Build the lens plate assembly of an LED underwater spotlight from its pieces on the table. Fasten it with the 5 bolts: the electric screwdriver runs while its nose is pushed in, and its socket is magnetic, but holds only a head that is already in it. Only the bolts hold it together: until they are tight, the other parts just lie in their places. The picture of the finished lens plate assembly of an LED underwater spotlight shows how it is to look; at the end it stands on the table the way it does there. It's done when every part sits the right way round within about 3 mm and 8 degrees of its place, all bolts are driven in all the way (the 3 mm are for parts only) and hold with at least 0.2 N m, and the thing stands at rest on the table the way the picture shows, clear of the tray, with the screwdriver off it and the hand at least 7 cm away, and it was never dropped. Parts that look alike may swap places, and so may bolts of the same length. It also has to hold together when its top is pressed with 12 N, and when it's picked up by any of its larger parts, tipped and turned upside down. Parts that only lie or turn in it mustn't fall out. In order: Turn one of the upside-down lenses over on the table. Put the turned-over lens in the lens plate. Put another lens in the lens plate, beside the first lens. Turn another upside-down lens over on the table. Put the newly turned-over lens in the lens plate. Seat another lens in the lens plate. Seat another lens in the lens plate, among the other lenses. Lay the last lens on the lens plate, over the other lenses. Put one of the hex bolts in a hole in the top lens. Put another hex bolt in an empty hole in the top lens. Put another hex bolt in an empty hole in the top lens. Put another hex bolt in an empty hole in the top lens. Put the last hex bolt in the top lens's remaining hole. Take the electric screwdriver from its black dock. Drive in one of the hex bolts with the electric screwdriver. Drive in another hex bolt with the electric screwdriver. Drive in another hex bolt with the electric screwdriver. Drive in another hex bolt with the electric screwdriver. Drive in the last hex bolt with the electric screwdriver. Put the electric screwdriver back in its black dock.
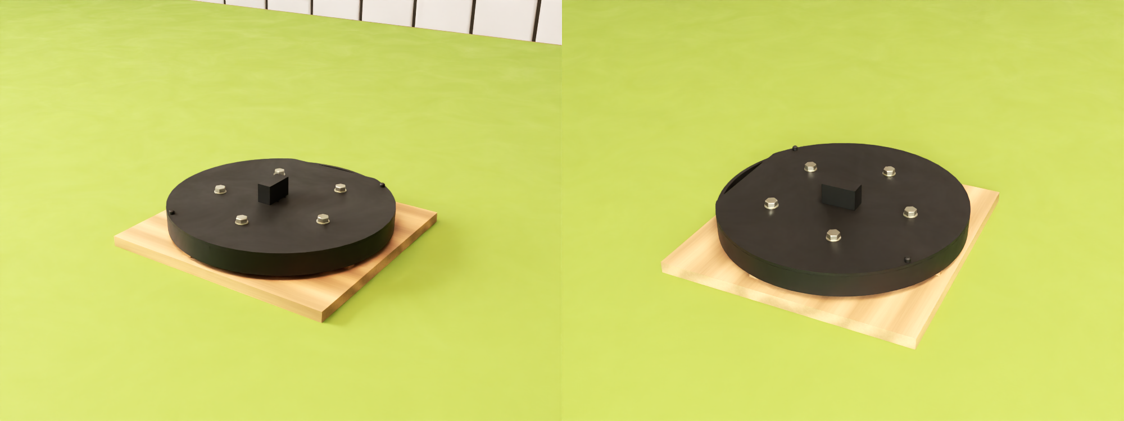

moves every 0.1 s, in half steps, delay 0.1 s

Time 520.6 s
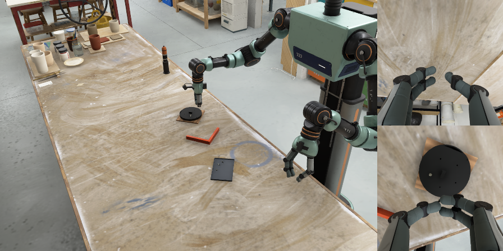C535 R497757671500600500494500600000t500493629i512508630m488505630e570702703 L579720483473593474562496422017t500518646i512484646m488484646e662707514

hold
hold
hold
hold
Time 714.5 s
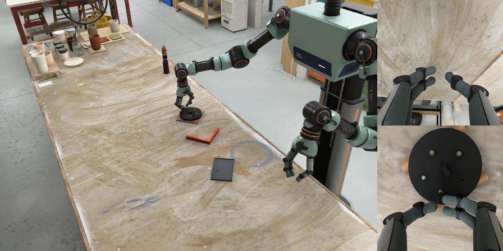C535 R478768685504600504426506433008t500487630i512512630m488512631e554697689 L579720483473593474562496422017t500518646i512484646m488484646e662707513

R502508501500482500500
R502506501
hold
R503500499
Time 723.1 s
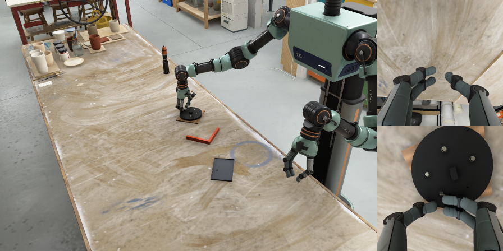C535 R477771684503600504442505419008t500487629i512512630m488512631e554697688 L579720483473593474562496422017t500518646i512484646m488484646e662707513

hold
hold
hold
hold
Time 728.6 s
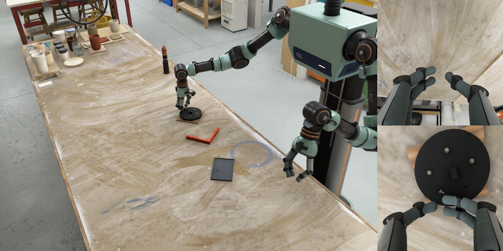C535 R477769684503600505449506414008t500487629i512512630m488512631e554697688 L579720483473593474562496422017t500518646i512484646m488484646e662707513

hold
R501502503500500500500
hold
R502500501
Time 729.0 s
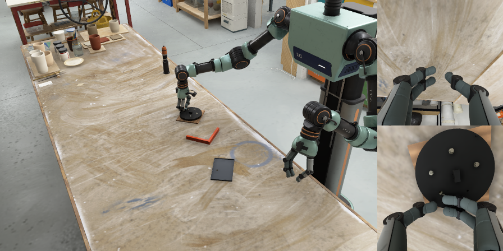C535 R477770684502600505454506411008t500487629i512512630m488512631e554697688 L579720483473593474562496422017t500518646i512484646m488484646e662707513

hold
hold
R500498500
R501500498
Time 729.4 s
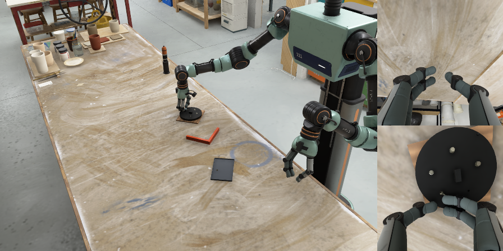C535 R477770684502600505454506411008t500487629i512512630m488512631e554697688 L579720483473593474562496422017t500518646i512484646m488484646e662707513

hold
hold
hold
R502498501
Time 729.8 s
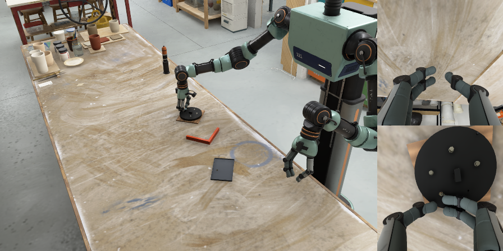C535 R477771684502600505454506411008t500486629i512512630m488512631e554697688 L579720483473593474562496422017t500518646i512484646m488484646e662707513

Rt500501500
hold
hold
R501498498
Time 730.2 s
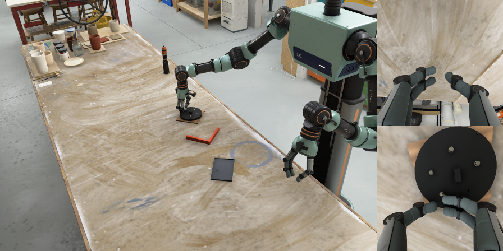C535 R477771684502600505454506411008t500487629i512512630m488512631e554697688 L579720483473593474562496422017t500518646i512484646m488484646e662707513

hold
hold
hold
hold
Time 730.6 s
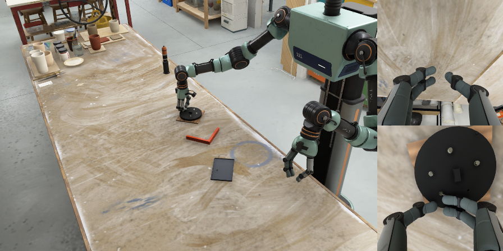C535 R477771684502600505454506411008t500486630i512512630m488512631e554697687 L579720483473593474562496422017t500518646i512484646m488484646e662707513

hold
hold
hold
R501498498
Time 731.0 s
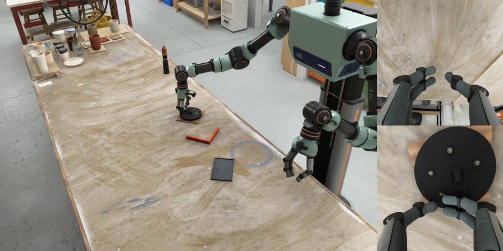C535 R477771684502600505454506411008t500486630i512512630m488512631e554697687 L579720483473593474562496422017t500518646i512484646m488484646e662707513

Rt500502500
R500498500
R499496502t500501500
R499494502t500499500
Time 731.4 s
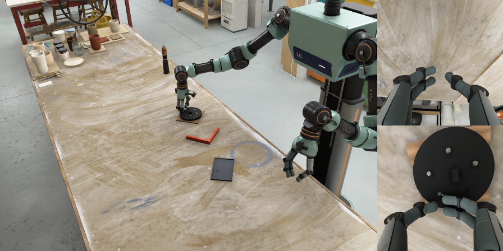C535 R477771684502600505454506411007t500488629i512512630m488512631e553697687 L579720483473593474562496422017t500518646i512484646m488484646e662707513

R500492500
R502488501
R502486501
R504488501
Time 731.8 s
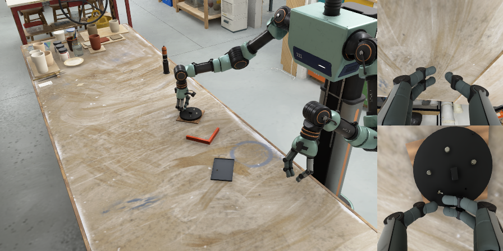C535 R476769684502600505454506411007t500487629i512512630m488512631e553697687 L579720483473593474562496422017t500518646i512484646m488484646e662707513

hold
R502496501
R502496501
hold
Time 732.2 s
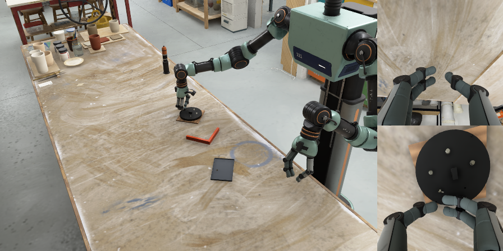C535 R476768684502600505454506411008t500487629i512512630m488512631e553697688 L579720483473593474562496422017t500518646i512484646m488484646e662707513

hold
hold
hold
hold
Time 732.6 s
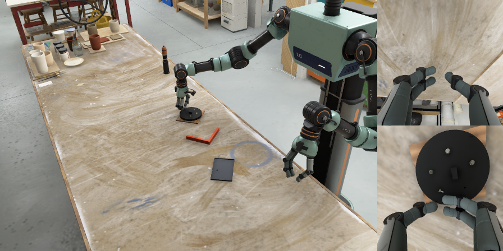C535 R476768684502600505454506411008t500487629i512512630m488512631e553697688 L579720483473593474562496422017t500518646i512484646m488484646e662707513

hold
hold
hold
hold
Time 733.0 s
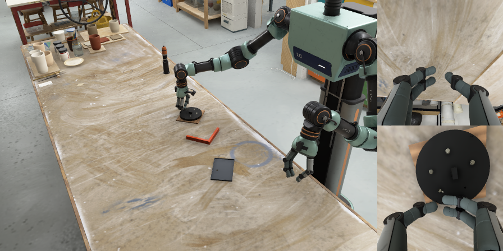C535 R476768684502600505454506411008t500487629i512512630m488512631e553697688 L579720483473593474562496422017t500518646i512484646m488484646e662707513

hold
hold
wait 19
R503498499500496500500
R503498499500486500500
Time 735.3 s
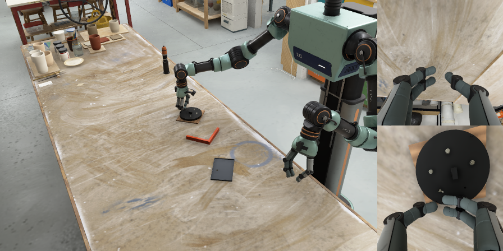C535 R476768684502600505454506411008t500487629i512512630m488512631e553697688 L579720483473593474562496422017t500518646i512484646m488484646e662707513

R503500499500476500500
R503504499500474500500
R503508499500476500500
R503508499500486500500
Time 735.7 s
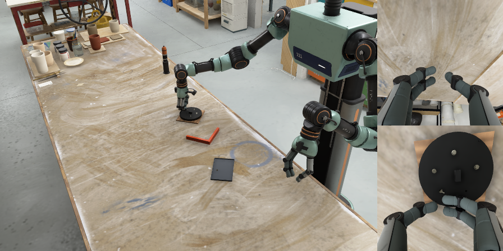C535 R476768684502600506467506406008t500487629i512512630m488512631e554697688 L579720483473593474562496422017t500518646i512484646m488484646e662707513

R503506499
hold
hold
R501498503
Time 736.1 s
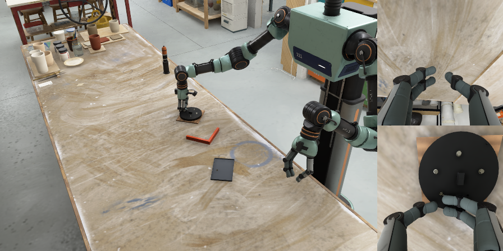C535 R476770683502600506473506404008t500487629i512512630m488512631e554697687 L579720483473593474562496422017t500518646i512484646m488484646e662707513

hold
R502498501
hold
R503500499
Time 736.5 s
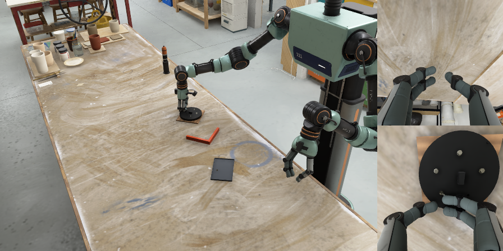C535 R476770683502600506473506404008t500487629i512512630m488512631e553697687 L579720483473593474562496422017t500518646i512484646m488484646e662707513

hold
hold
hold
hold
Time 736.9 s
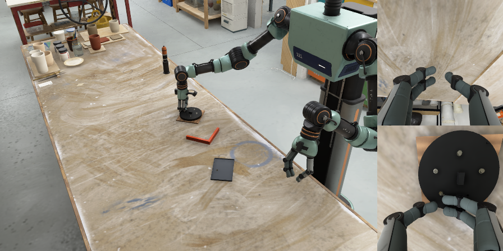C535 R476771683502600506473506404008t500487629i512512630m488512631e553697687 L579720483473593474562496422017t500518646i512484646m488484646e662707513

hold
R500500500i500501501
hold
hold
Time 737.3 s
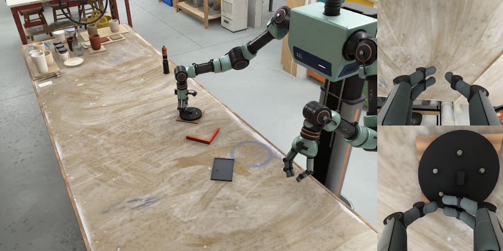C535 R476771683502600506472506404008t500487629i512512631m488512631e553697687 L579720483473593474562496422017t500518646i512484646m488484646e662707513

hold
hold
hold
Rt500499501
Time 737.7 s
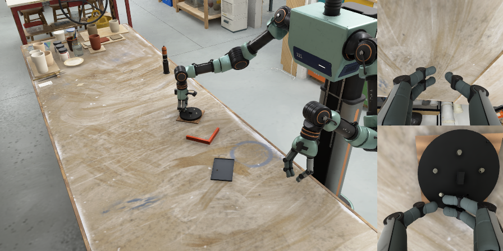C535 R476771683502600506473506404008t500487629i512512631m488512631e553697686 L579720483473593474562496422017t500518646i512484646m488484646e662707513

R503498499
hold
hold
hold
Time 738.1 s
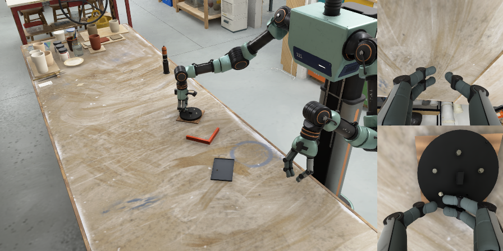C535 R476771683502600506473506404008t500487630i512512631m488512631e553697686 L579720483473593474562496422017t500518646i512484646m488484646e662707513

hold
hold
R500498500
R500496500
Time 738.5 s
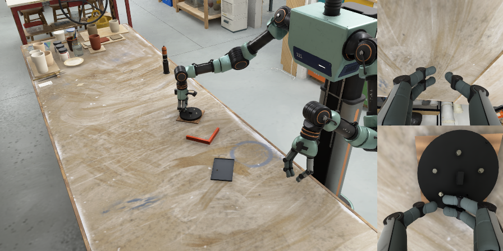C535 R476771683502600506473506404008t500487630i512512631m488512631e553697686 L579720483473593474562496422017t500518646i512484646m488484646e662707513

R498494499
R498490499
R500488500
R502486501
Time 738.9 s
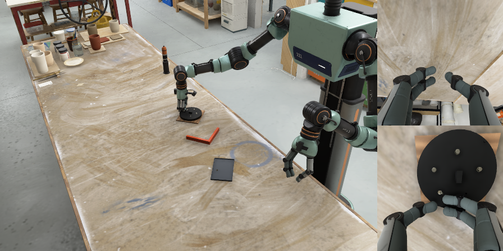C535 R475770683502600506473506404009t500486630i512512631m488512631e553697686 L579720483473593474562496422017t500518646i512484646m488484646e662707513

R504488501
hold
hold
hold
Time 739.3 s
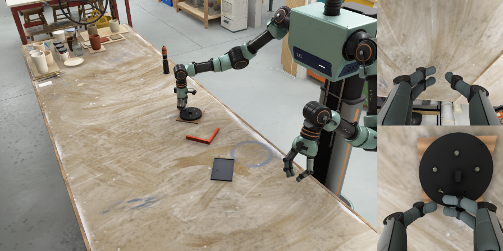C535 R476768683502600506473506404009t500486630i512512631m488512631e553697687 L579720483473593474562496422017t500518646i512484646m488484646e662707513

hold
R503496499
hold
hold
hold
hold
hold
R502498501
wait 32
R504500501
R506504502
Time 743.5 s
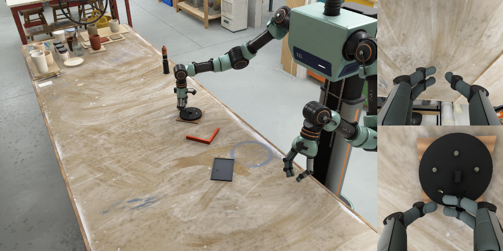C535 R476768683502600506472506404009t500486630i512512631m488512631e553697687 L579720483473593474562496422017t500518646i512484646m488484646e662707513

R507506504
R507506504499502502500
R504504501
hold
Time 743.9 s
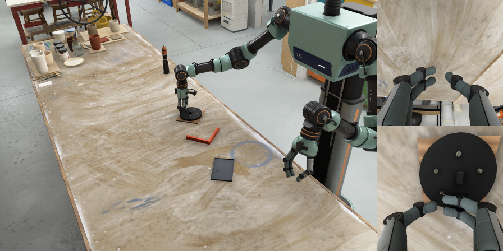C535 R476769683501600506472506404009t500486630i512512631m488512631e554697688 L579720483473593474562496422017t500518646i512484646m488484646e662707513

R503500499
hold
R503500499
hold
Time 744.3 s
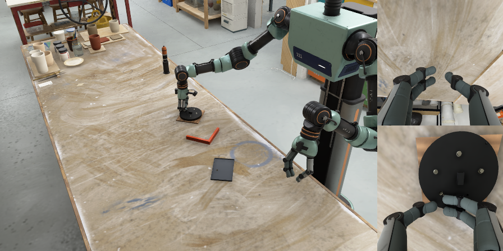C535 R476770683501600505472506404009t500486630i512512631m488512631e554697688 L579720483473593474562496422017t500518646i512484646m488484646e662707513

R502500501
hold
hold
Rt500501500i500499500
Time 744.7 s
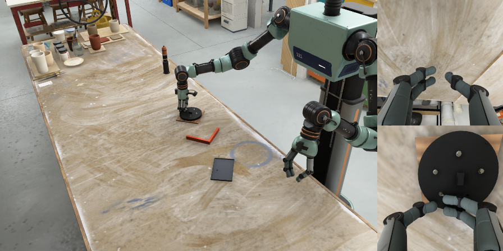C535 R476770683501600505472506404009t500486630i512513631m488512631e554697687 L579720483473593474562496422017t500518646i512484646m488484646e662707513

Rt500501499
R502500501i500499499
hold
hold
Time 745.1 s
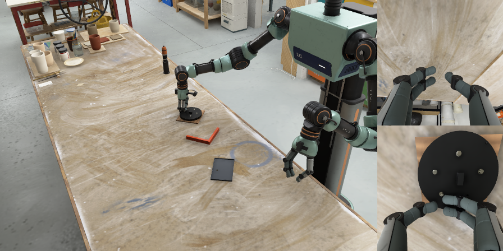C535 R476771683501600505472506404008t500487629i512512631m488512631e554697687 L579720483473593474562496422017t500518646i512484646m488484646e662707513

R500498500
Rt500499501
hold
hold
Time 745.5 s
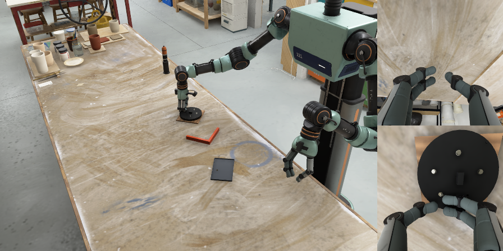C535 R476771683501600505472506404007t500487629i512512630m488512631e554697687 L579720483473593474562496422017t500518646i512484646m488484646e662707513

hold
hold
hold
hold
